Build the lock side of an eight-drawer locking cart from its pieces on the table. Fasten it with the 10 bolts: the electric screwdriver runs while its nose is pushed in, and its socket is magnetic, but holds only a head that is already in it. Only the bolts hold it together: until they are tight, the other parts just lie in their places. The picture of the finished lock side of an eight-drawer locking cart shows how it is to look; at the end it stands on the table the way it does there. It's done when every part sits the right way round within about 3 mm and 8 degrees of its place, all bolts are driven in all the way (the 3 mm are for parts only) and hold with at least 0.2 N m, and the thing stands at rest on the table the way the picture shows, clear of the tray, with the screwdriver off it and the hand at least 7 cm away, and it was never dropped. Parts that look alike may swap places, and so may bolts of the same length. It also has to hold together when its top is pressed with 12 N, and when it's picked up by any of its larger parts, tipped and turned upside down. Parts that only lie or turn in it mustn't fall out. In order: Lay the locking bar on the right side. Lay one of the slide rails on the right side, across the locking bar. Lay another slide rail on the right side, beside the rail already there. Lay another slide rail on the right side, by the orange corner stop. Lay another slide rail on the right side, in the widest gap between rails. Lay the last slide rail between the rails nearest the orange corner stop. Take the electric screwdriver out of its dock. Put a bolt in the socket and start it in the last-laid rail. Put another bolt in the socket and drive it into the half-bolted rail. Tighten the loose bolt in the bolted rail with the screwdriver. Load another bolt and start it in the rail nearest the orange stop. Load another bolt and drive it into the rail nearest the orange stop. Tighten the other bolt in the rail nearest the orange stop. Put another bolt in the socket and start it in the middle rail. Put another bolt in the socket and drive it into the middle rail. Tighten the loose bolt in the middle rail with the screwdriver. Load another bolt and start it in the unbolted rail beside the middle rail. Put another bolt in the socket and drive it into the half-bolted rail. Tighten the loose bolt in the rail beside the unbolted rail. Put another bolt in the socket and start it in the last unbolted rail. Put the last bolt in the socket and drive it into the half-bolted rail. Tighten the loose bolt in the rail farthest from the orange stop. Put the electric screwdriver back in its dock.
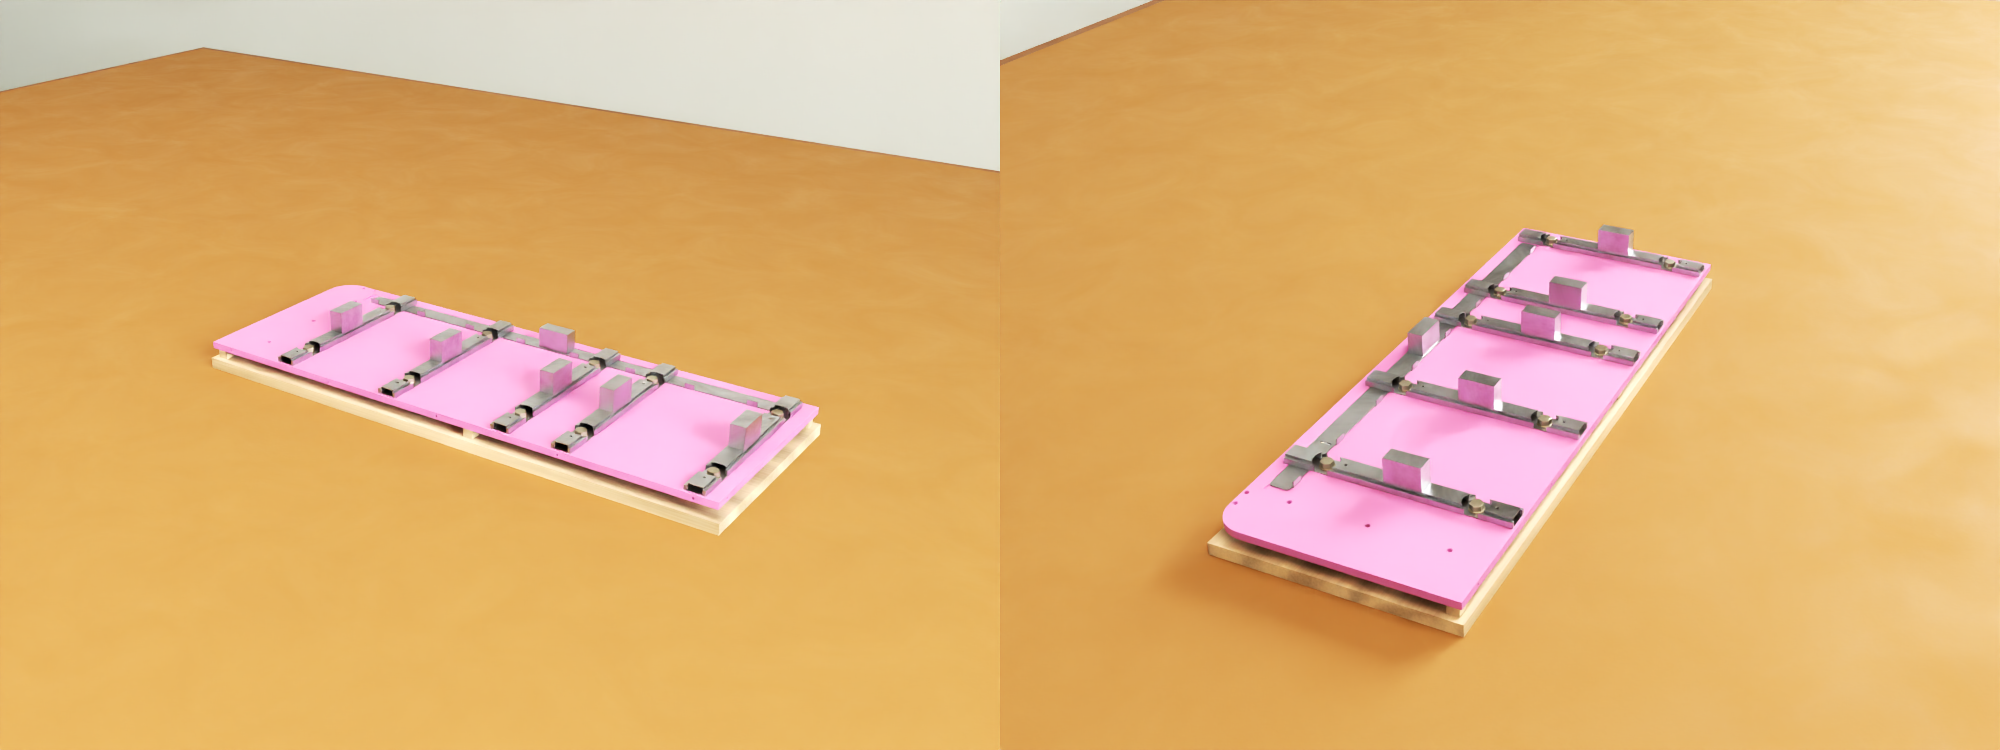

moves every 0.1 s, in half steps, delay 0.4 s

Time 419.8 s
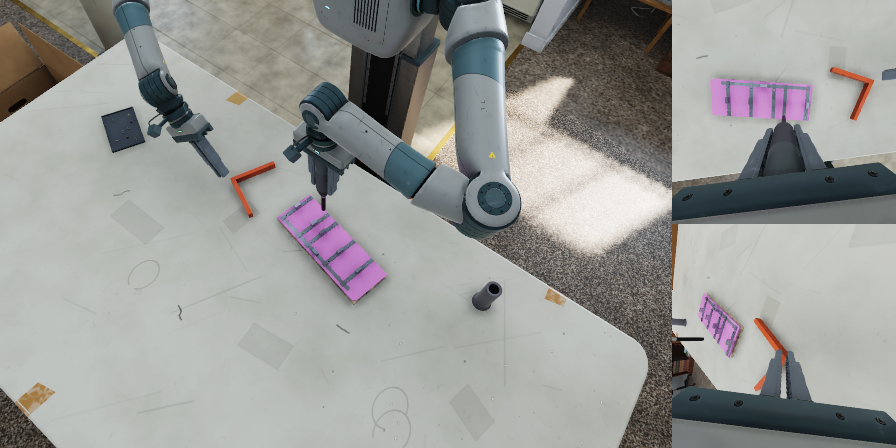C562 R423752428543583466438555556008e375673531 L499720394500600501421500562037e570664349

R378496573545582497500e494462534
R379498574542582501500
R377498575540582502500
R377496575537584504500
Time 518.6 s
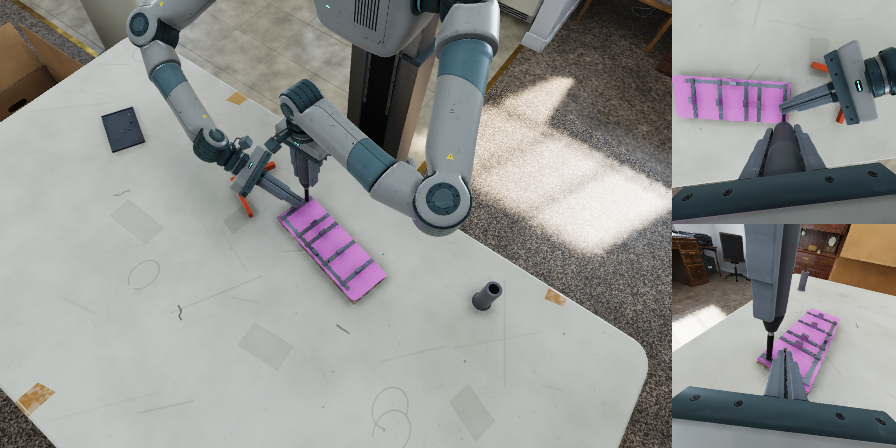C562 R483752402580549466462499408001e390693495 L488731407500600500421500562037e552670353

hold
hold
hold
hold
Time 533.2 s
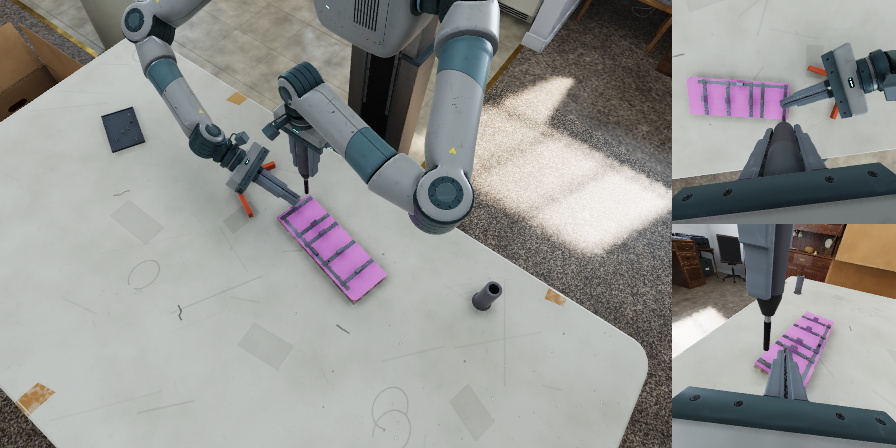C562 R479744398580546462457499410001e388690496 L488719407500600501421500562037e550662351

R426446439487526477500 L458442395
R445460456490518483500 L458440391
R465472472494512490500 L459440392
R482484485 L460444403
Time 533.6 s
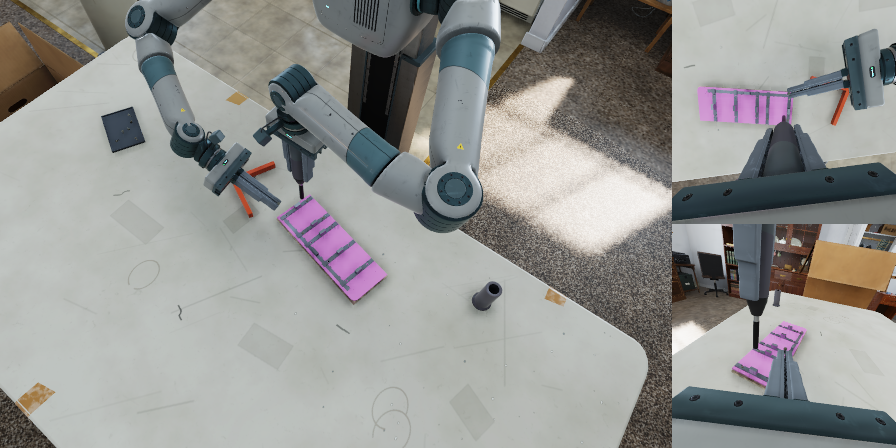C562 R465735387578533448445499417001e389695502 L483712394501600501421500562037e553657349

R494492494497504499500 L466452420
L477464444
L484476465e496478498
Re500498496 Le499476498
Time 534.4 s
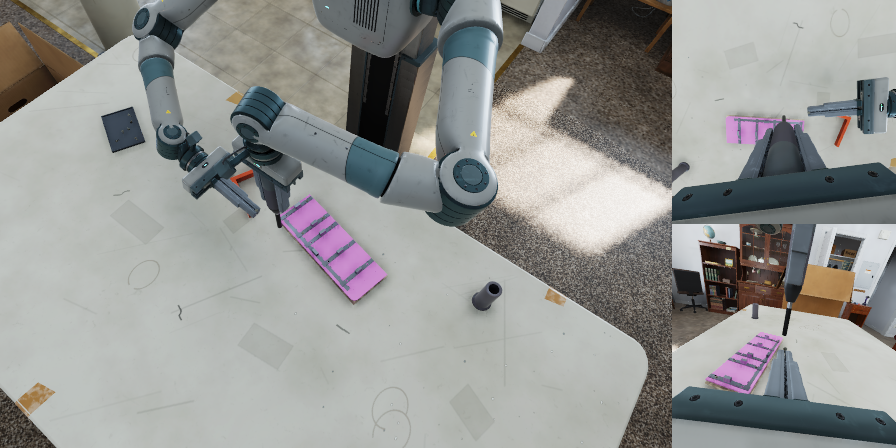C562 R459730382576526441439499421001e391698504 L473700371500600501421500562037e554647348

hold
hold
hold
hold
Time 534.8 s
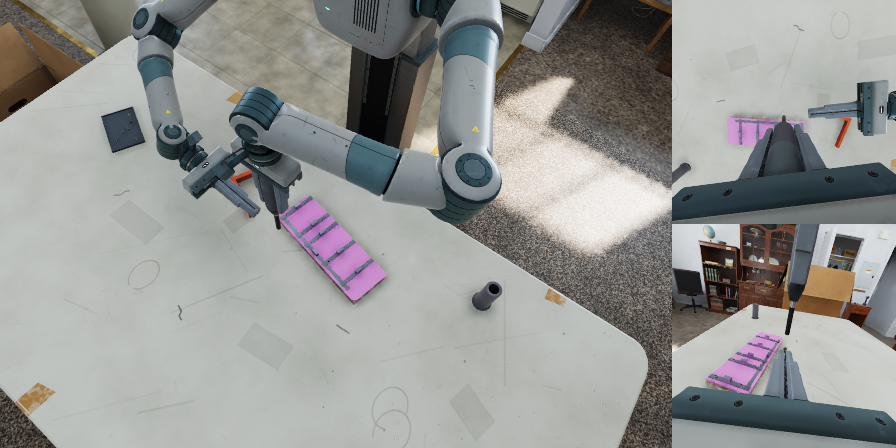C562 R459730382576526441439499421001e390698504 L473700370500600501421500562037e554644347

R501498502
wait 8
R504500500
R520506486
R538512474
R549514465
R549514465
R546514467
R544512468
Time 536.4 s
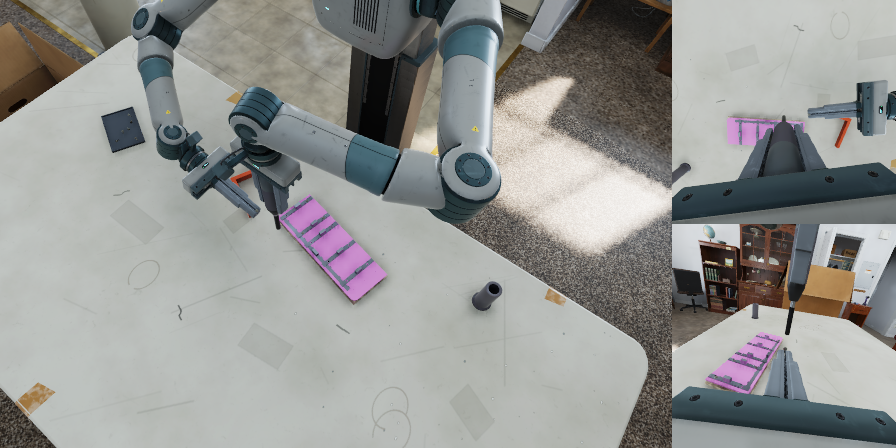C562 R461731380576526441439499421001e391699502 L473700371500600501421500562037e554644347

R538508474
R527506482
R516502491
R509500495
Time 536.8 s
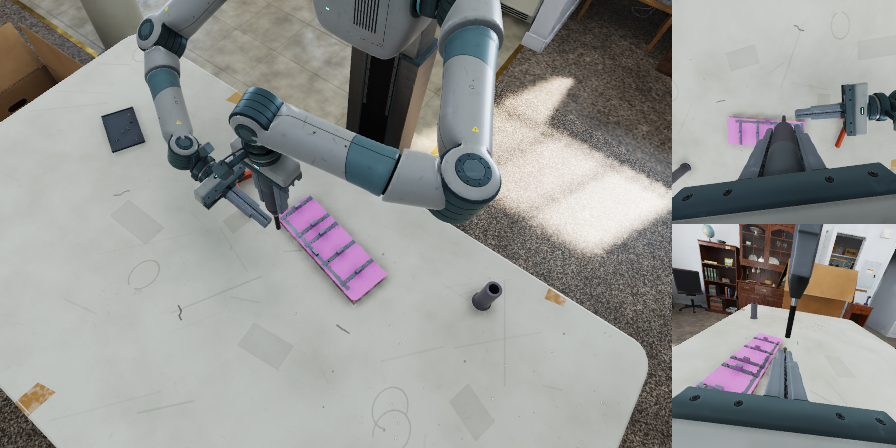C562 R468734375576526441439499421001e395701495 L473700370500600501421500562037e554644347

R506498499
hold
hold
hold
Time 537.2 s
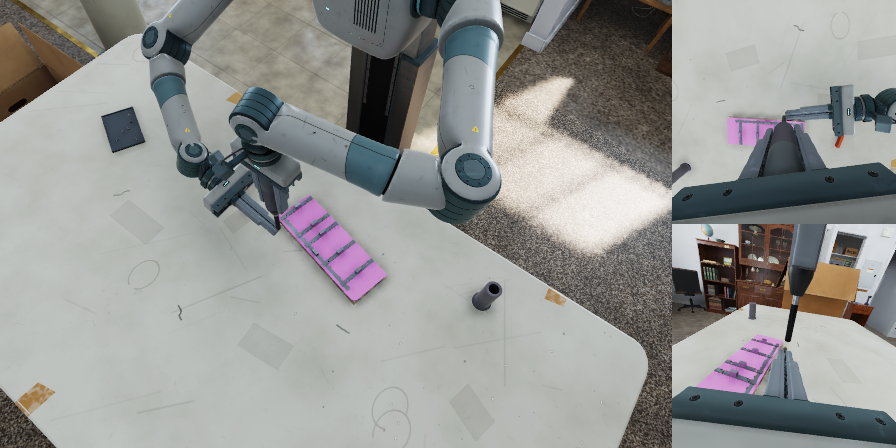C562 R472735371576526441439499421001e397702492 L473700370500600501421500562037e554644347

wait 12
L500496504
L500498504
L499500505
L499502505
hold
R501496502 L501500506
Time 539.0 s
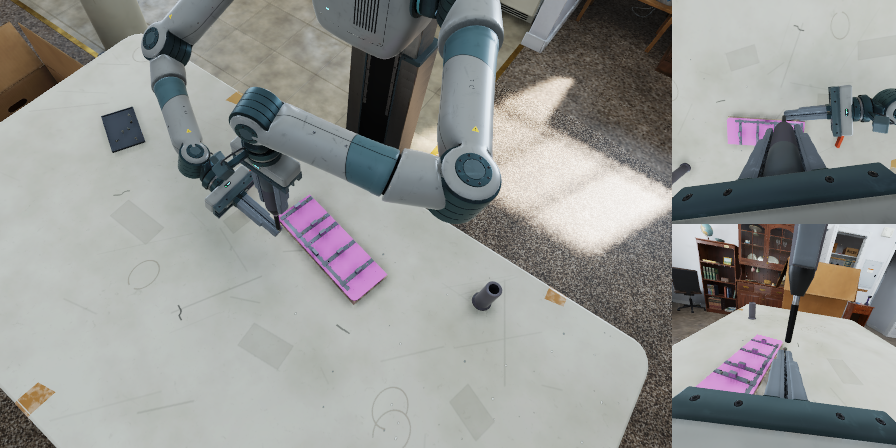C562 R472735371576526441439499421001e397702492 L473700370500600501421500562037e554644347

hold
hold
hold
hold
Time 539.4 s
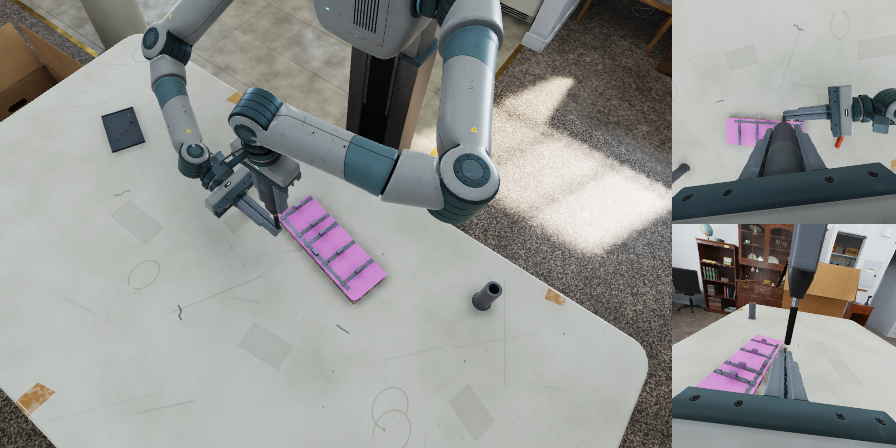C562 R472735371576526441439499421001e397702492 L472701371500600501421500562037e553645347

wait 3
L501496502
L501500502
L501504502
L502506503
L502506503
L502506503
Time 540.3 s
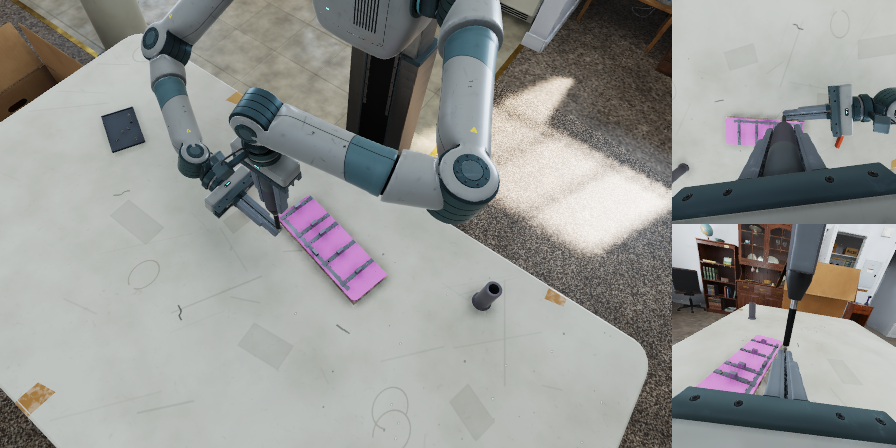C562 R472735371576526441439499421001e397702492 L473701371500600501421500562037e553645347

L502506503
L504508502
R501494502499500498500 L504508502
L503504501
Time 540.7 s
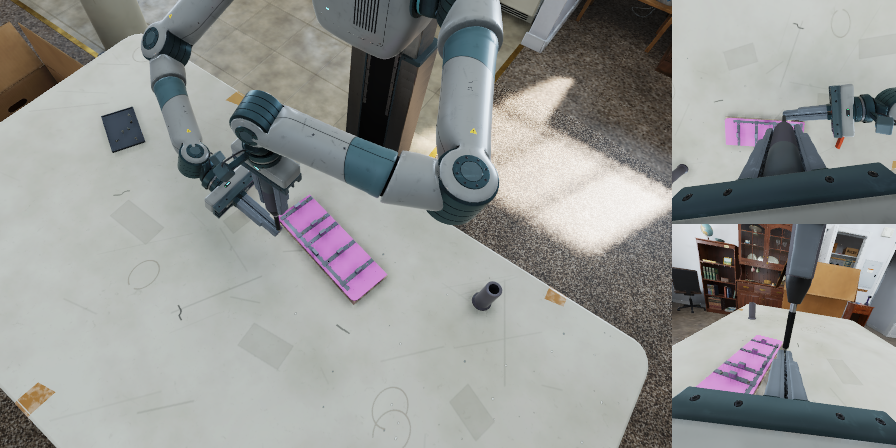C562 R472735371576526441439499421001e397702491 L473703371500600501421500562037e553646348

hold
L501500502
hold
hold
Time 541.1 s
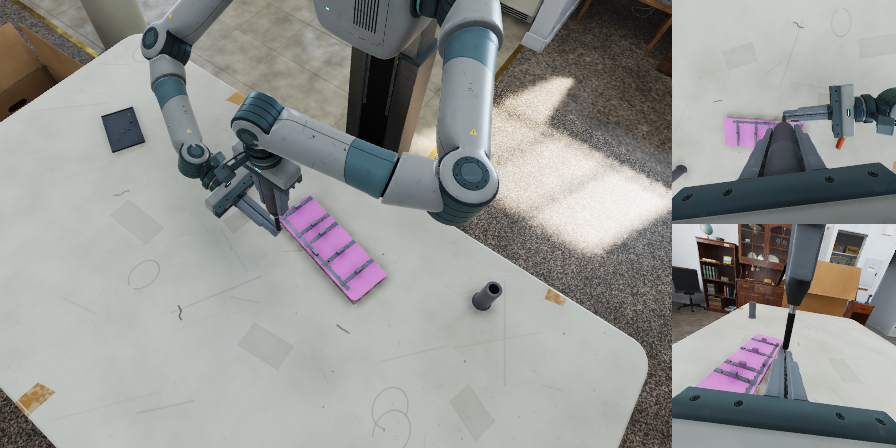C562 R472735371576527441439499421001e397702491 L473704371500600501421499562037e554647347

hold
hold
Le498516504
hold
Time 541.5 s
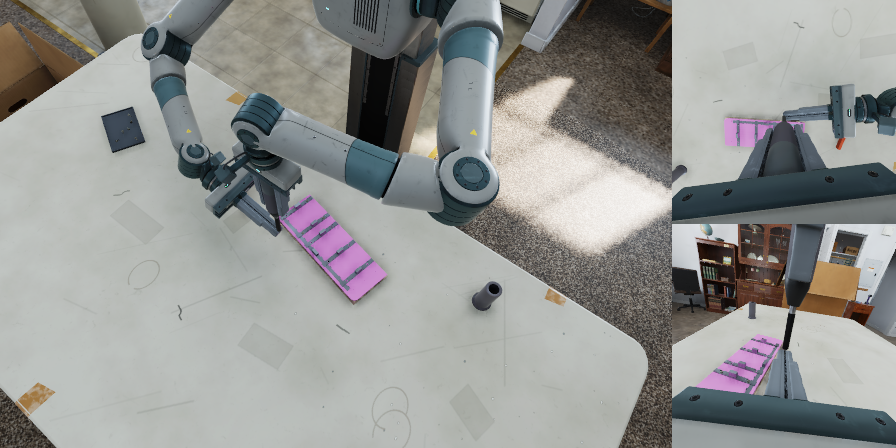C562 R472735371576527441439499421001e397702491 L473704371500600500421500562037e554646348

R501494502498500497500 L502502503
R503498501497500495500
R503498501492500491500 L502506503
R504496500487500485500 L501506502
R504496500484500479500 L501508502
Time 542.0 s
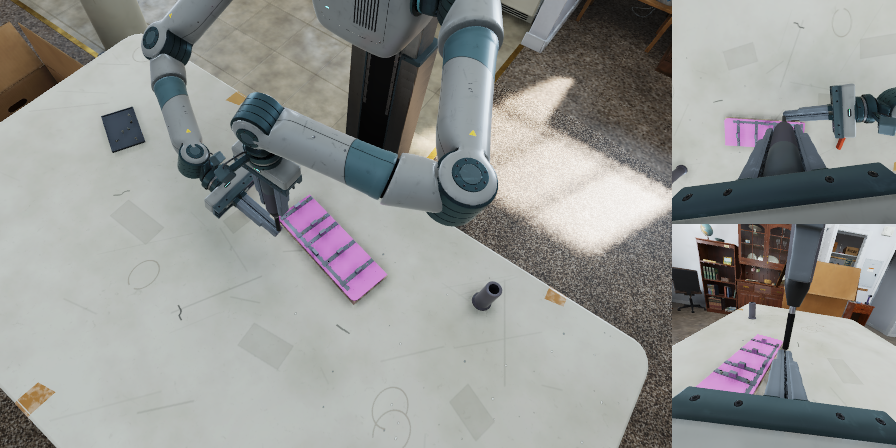C562 R472735371576526441439499421001e398701492 L473704371500600501421500562037e554648348

R504494500482500476500
R503492498482500476500
R502492499484500479500
R502492499487502485500
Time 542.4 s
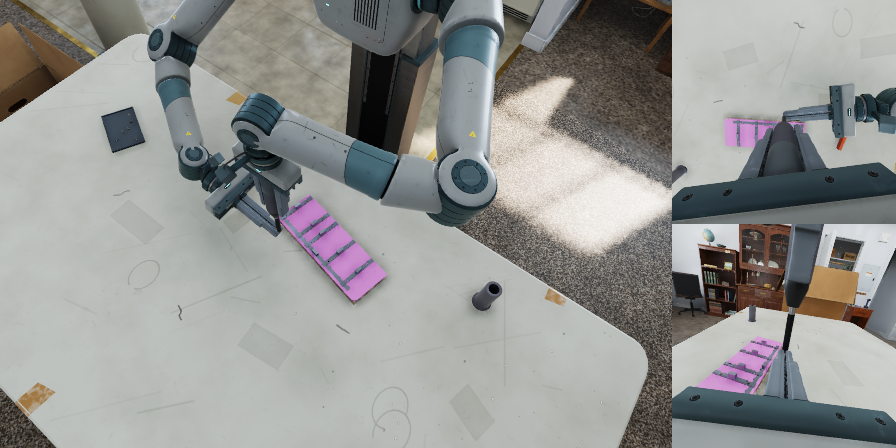C562 R473735371578519440439499421001e403707493 L473705371500600500421500562037e554648348

L502500503
L502498503502500499500
R502494503 L502494503
L502494503
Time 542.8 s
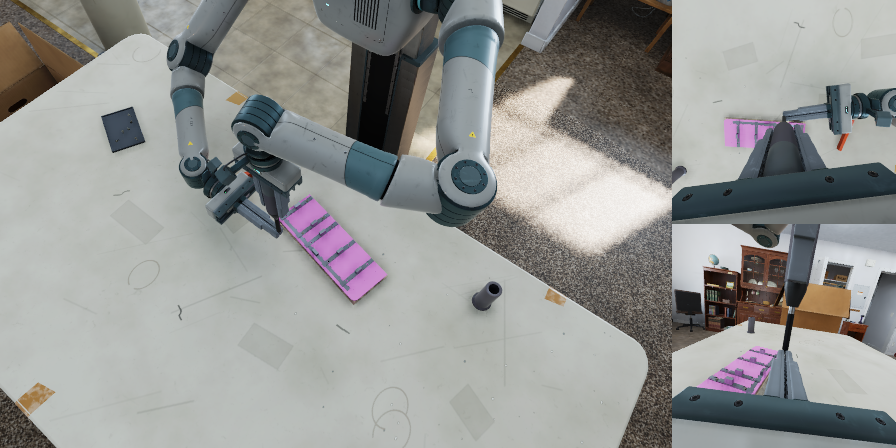C562 R473735370579506439439499421001e411715495 L473705371500600500421500562037e554649348

hold
hold
hold
hold
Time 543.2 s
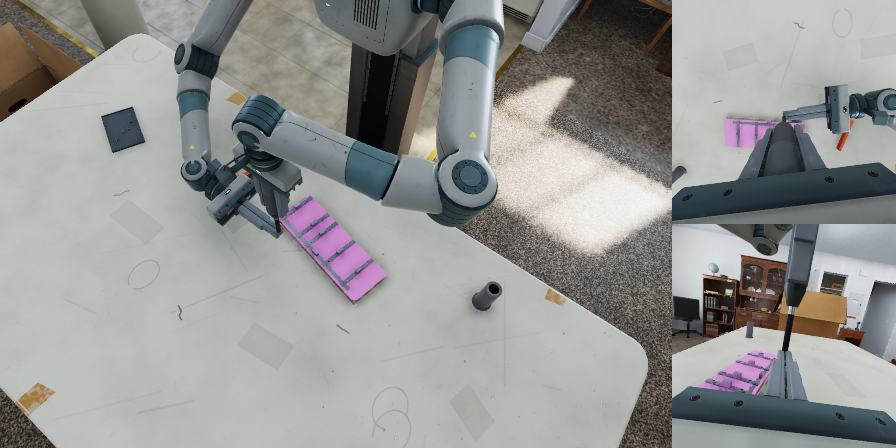C562 R473735370579503438438499421001e413716495 L473705371500600500421500562037e554648348

hold
hold
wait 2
R501498502499500498514
hold
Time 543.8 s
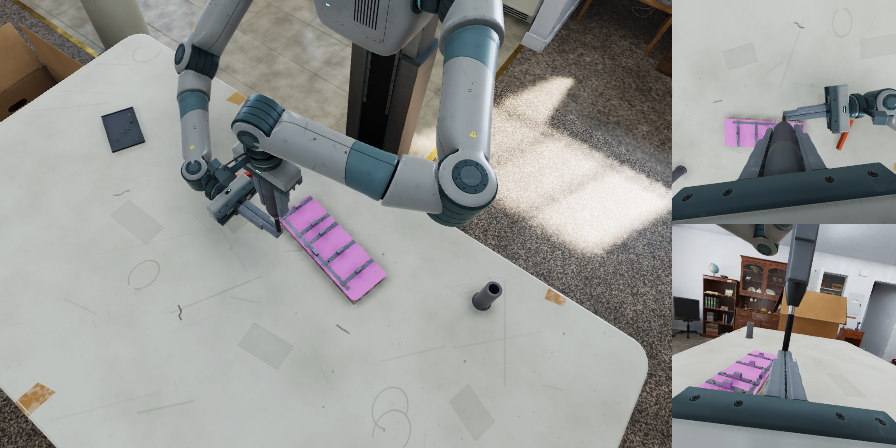C562 R473735370579502438438499421001e413717495 L473704371500600501421500562037e554648348

hold
hold
hold
hold
hold
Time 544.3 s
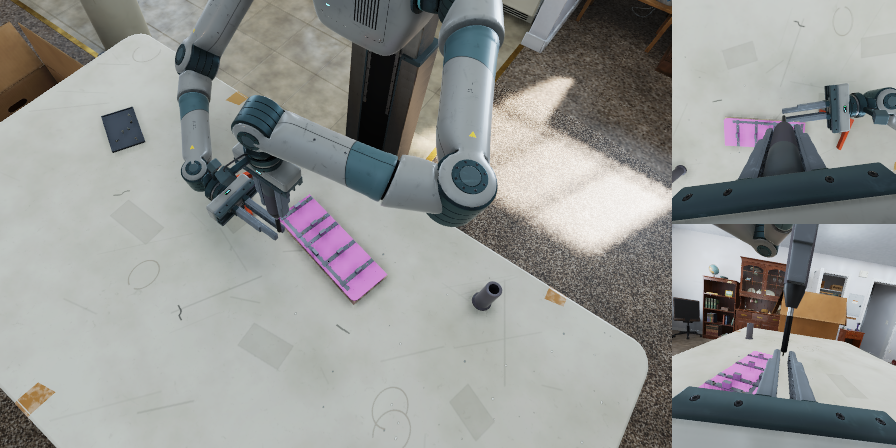C562 R473735370579502439439499421014e413717495 L473705371500600501421500562037e554649348

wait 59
R496498505
R490498510
R479500519 L501490502
R469500527 L501480502
R468500528 L502476503
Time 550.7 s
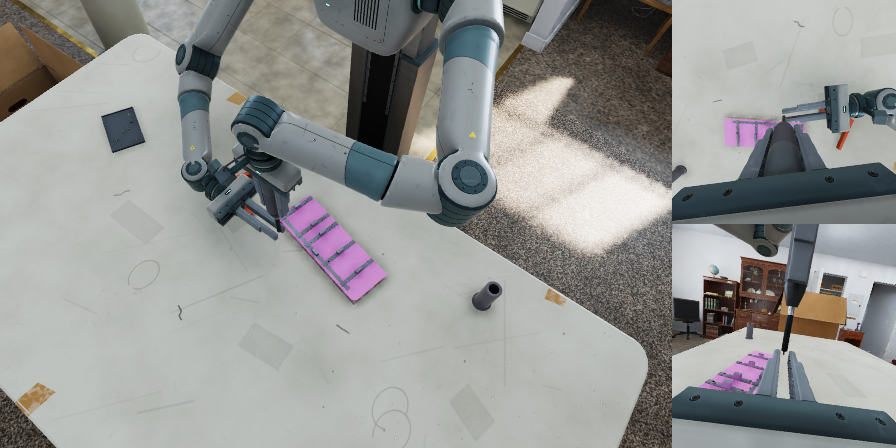C562 R473735370579502438438499421014e413717495 L473705371500600501421500562037e554649348

R476498523 L501478506
L504494519
R497498506 L506510534
R503500501499496503500 L507532556
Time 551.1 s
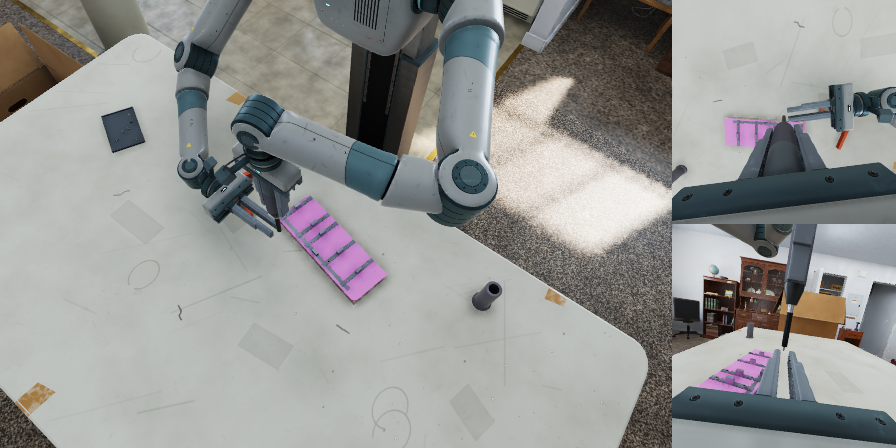C562 R469735373579502438438499421014e411717498 L473703371500600501421500562037e554648348

R505500497501490506485 L509548580
R514502488502476515500 L508560594
R525506479502462524500 L505566601
R534512476503446533500 L503564589
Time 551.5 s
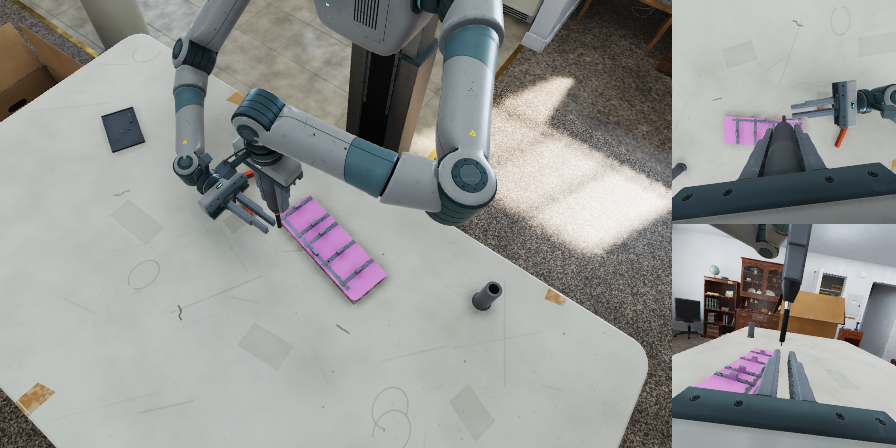C562 R467736375579502439439499421014e410716500 L473704375500600501421500562037e553649348

R544516479502432540500 L502558572
R550518494504422544500 L503554549
R557516511503416545500 L503550529
R562514531503414542500 L502542515
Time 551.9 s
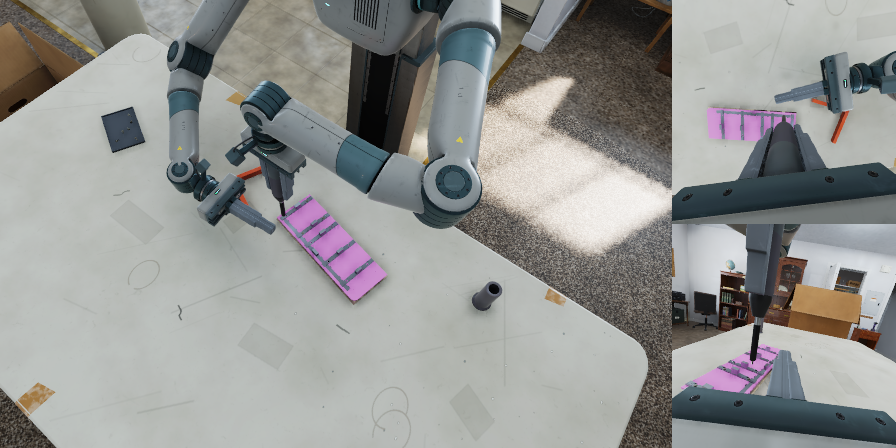C562 R470737372588511453454494412000e410710487 L474715390500600500421500562037e548656350

R565512548503412537500 L501528506
R566512566504412535500 L500514504
R568510578504414530500 L502506503
R563512581505424525500
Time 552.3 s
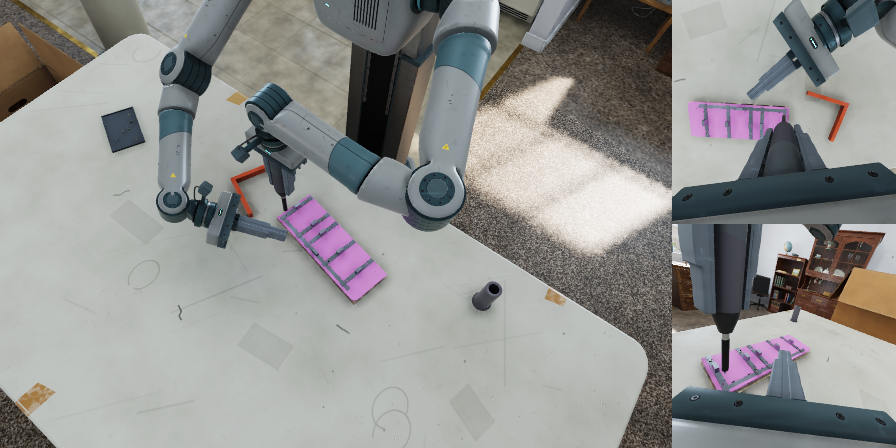C562 R480741373594535500504490401000e418694458 L474725396500600501421500562037e547662352

R555518575504438519500 L501500502
R539530556504458514500
R524540537502474508500
R510536522
